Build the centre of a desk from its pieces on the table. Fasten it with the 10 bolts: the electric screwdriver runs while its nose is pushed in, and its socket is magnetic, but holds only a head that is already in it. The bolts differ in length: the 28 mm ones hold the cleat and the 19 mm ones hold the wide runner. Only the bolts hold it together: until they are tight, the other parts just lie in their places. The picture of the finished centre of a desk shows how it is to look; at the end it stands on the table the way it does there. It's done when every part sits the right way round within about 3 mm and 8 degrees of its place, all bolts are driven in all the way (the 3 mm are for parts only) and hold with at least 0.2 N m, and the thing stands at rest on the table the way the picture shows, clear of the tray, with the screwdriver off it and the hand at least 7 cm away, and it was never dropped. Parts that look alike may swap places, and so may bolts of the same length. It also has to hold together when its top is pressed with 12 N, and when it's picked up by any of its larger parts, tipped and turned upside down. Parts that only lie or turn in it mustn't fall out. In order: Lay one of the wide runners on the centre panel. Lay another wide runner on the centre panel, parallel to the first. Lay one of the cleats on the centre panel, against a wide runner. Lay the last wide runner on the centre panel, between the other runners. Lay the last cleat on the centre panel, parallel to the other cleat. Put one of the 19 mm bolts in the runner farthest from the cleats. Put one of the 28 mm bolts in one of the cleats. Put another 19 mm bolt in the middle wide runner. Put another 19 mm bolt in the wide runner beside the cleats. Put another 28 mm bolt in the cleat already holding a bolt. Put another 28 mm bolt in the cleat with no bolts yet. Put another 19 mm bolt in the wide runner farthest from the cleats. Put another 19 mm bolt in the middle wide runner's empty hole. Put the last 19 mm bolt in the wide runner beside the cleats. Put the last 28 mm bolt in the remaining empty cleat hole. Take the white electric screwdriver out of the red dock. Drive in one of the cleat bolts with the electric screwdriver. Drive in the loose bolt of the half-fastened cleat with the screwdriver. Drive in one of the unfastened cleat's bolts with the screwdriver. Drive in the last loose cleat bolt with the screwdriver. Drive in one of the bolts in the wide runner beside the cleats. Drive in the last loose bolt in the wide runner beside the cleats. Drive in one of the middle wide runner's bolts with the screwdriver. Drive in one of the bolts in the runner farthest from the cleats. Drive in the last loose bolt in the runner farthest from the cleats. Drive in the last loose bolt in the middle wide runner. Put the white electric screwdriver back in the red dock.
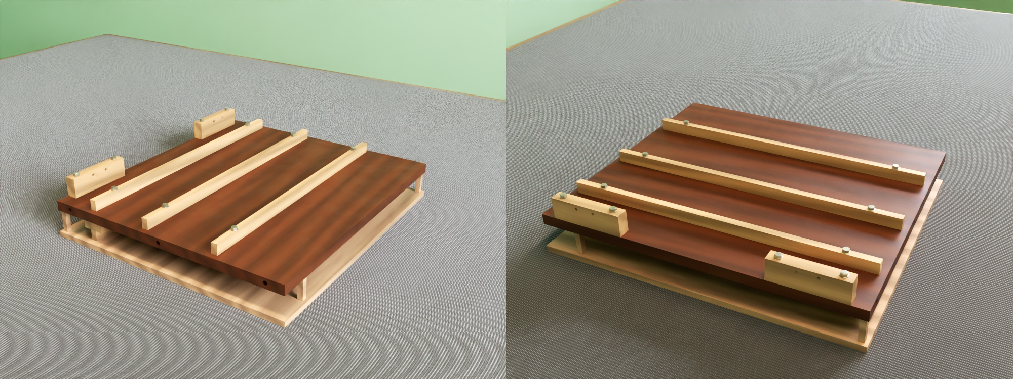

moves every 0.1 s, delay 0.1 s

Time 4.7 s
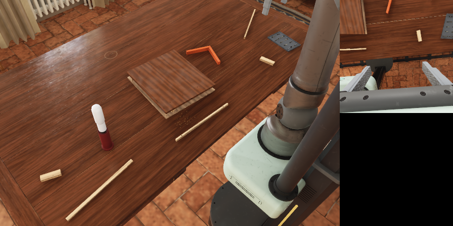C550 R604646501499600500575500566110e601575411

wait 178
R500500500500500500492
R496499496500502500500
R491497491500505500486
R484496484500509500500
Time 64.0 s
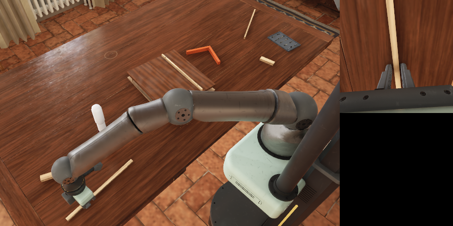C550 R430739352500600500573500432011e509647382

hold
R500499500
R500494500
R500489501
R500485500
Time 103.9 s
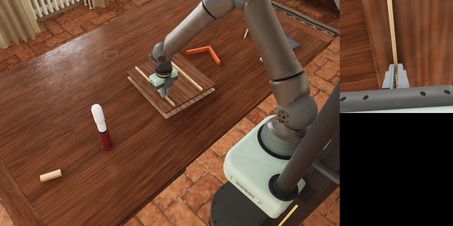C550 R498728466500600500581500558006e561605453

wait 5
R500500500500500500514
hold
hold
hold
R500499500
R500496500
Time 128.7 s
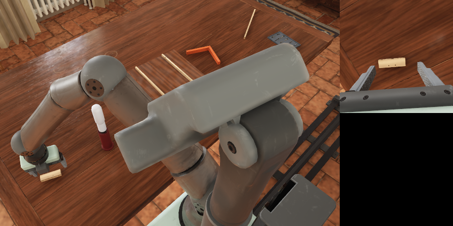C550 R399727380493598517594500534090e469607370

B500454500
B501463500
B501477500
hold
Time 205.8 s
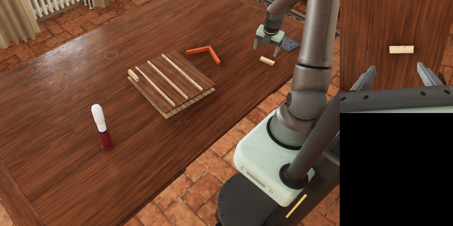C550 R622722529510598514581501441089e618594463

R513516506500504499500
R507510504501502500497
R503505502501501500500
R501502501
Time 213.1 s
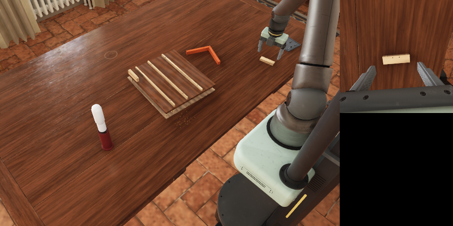C550 R627726531504600505578500438090e625600468

R500499500486500511500
R501499500486500511500
R501500501486500511500
R501500501486500511500
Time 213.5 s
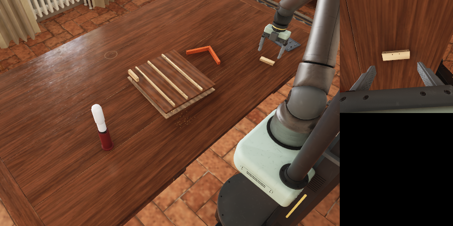C550 R627726531488598484578500438090e636608473

R501499501486500511500
R500499501487500511500
R501499500487500510500
R501498500486500510500
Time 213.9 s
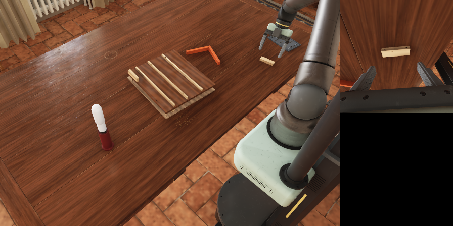C550 R627725532470587462578500438090e643623481

R501500501487500510500
R501504500489500509500
R501508500492500506500
R501511500495500504500
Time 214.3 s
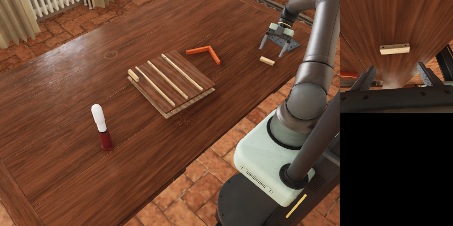C550 R628725532459575449578500438090e646633485

R500511500497500502500
R500510501
R500506501
hold
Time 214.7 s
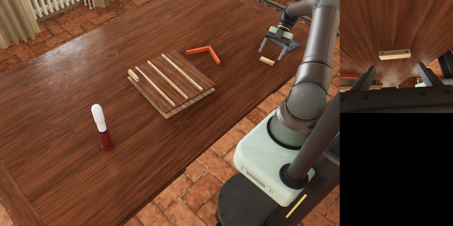C550 R628730532456571445578500438090e647641488

hold
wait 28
R500501500
R500504500
R499507500
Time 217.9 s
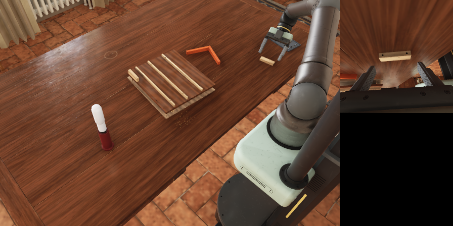C550 R628731532456571445578500438090e647641488

R498510501
R499512501
R500510501
R500506501
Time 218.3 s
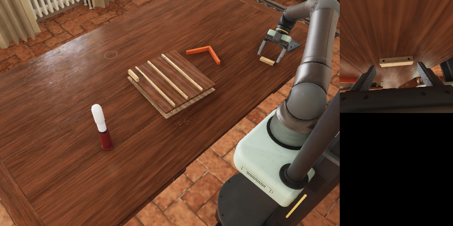C550 R627735532456571445578500438090e646644489

R500503500
R500502499
hold
hold
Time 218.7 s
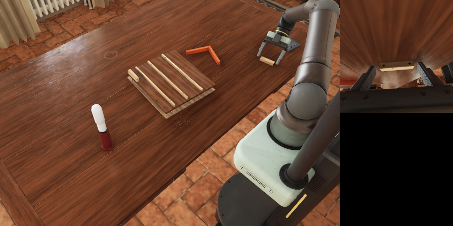C550 R627737532456571445578500438090e646645490

R500500500500500500460
R500500500500500500460
R500500500500500500460
R500500500500500500490
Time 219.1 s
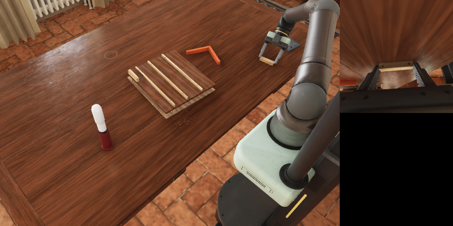C550 R627737532456571445578500438071e646645490

R500500500500500500490
R500500500500500500490
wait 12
R500497500e504499498
R500493500
R500488500
R500484500
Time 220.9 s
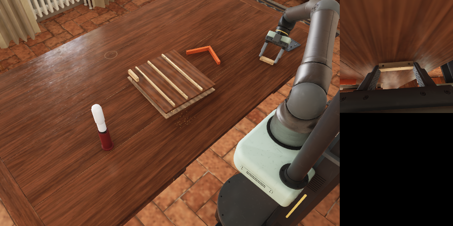C550 R628735532456571445578500438071e647644489

R501486499
R501491499
R500495500
hold
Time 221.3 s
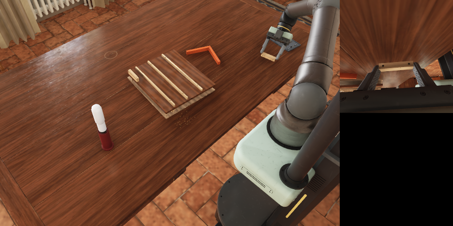C550 R628730532456571445578500438071e647640488

hold
hold
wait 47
R498499499
R493495496502500498500
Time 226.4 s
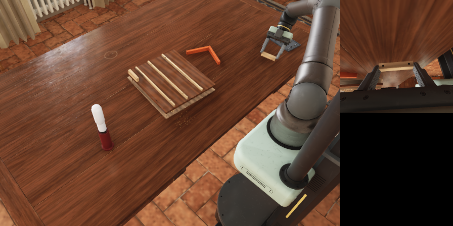C550 R628729532456571445578500438071e647640488

R487489492503501496500
R479483487504501494500
R472480483506500493500
R466480479507500492500
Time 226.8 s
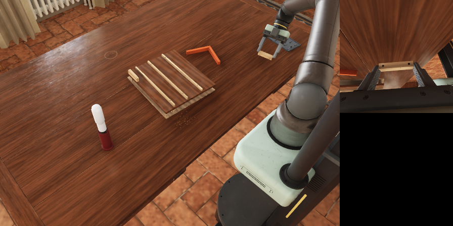C550 R620724528461577449578498437071e644629484

R463483477508501491500
R462488477508502490500e474459477
R462492477509502489500
R458497477509501489500
